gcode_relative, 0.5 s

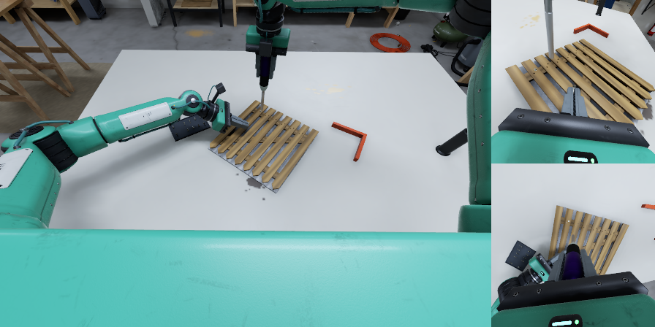R 678 -54 228, 1 -1 -100, -21 -98 1, 29. L 618 9 59, 7 -84 -54, -100 -9 0, 2. Base. Camera 125 1 597, 52 0 -86, 1 -100 0

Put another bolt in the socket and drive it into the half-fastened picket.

T1 G91 G1 X-68.2 Y3.6 Z49.6 A0.2 B0.4 C36.6 S0.0
T2 G91 G1 X-34.1 Y-40.2 Z40.4 A-19.9 B-1.6 C0.1 S0.0
